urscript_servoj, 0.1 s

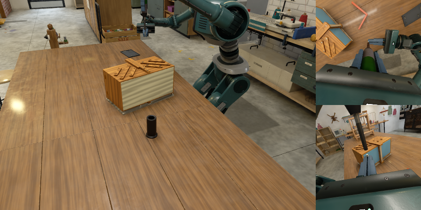R joints 38 53 -43 112 -49 45 -66, 430 -71 1001, 10 99 -13, 100 -10 0, 2. L joints 118 0 -85 67 -66 104 52, 433 -61 1146, 1 0 -100, -34 -94 0, 31. Torso joints 350. Base. Camera 505 1301 1373, -9 -84 -53, -99 11 0
servoj([0.6619, 0.9239, -0.7528, 1.9507, -0.8538, 0.7779, -1.1532]) # right
rq_move(251) # right
servoj([2.0531, -0.0048, -1.4825, 1.1701, -1.1502, 1.8232, 0.9018]) # left
rq_move(183) # left
set_torso([0.350])
set_base([0.000, 0.000, 0.0000])

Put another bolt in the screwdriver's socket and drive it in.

servoj([0.6615, 0.9241, -0.7527, 1.9515, -0.8539, 0.7775, -1.1533]) # right
rq_move(255) # right
servoj([2.0364, 0.0037, -1.4907, 1.2023, -1.1579, 1.8053, 0.9175]) # left
rq_move(252) # left
